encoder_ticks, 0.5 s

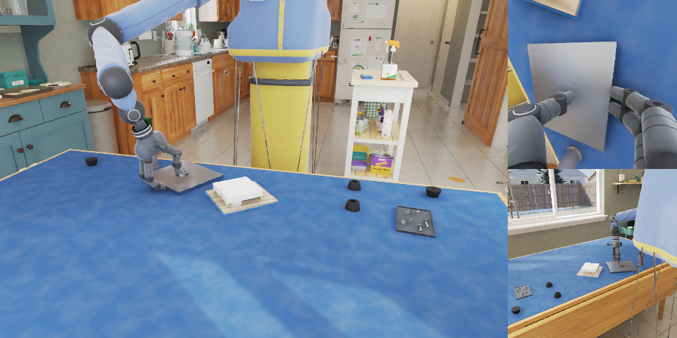R joints 61 37 -83 79 -84 0 158, 698 -227 34, -33 18 -93, 82 -44 -37, 57, tips 0 -42 176, 15 38 177, -15 38 177. Torso joints 861. Base. Camera 1707 361 522, -89 -25 -38, -27 96 0
2747,2468,1108,2946,1096,2047,3841,57,0,-42,176,15,38,177,-15,38,177,861,0,0,2048

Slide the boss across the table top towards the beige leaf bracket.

2746,2465,1107,2938,1094,2052,3837,71,0,-42,176,15,50,180,-15,52,179,861,0,0,2048
